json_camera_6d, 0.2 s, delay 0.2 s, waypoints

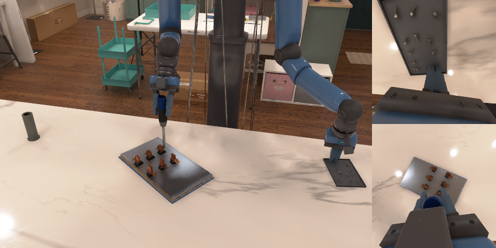R -84 -41 1147, -10 99 2, -97 -10 21, 36. L 535 125 1201, 6 75 66, -95 -17 28, 2. Camera 747, 0 -85 -52
{"right": {"position": [-0.084, -0.041, 1.147], "rotation": [-0.213, 0.000, -0.977, -0.972, -0.104, 0.212], "gripper": 0.036}, "left": {"position": [0.535, 0.125, 1.201], "rotation": [-0.321, 0.640, -0.698, -0.945, -0.170, 0.278], "gripper": 0.002}}

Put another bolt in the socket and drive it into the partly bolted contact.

{"right": {"position": [-0.083, -0.042, 1.145], "rotation": [-0.208, 0.000, -0.978, -0.972, -0.111, 0.207], "gripper": 0.000}, "left": {"position": [0.535, 0.125, 1.201], "rotation": [-0.327, 0.632, -0.703, -0.943, -0.176, 0.281], "gripper": 0.004}}
